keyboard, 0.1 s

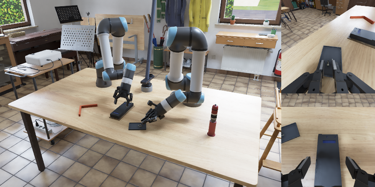R -156 747 1366, -26 82 -51, -89 0 46, 85. L 12 768 1180, -81 58 -10, -12 0 99, 20. Camera 819, -1 44 90, 100 2 0

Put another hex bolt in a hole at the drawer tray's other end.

L> j1
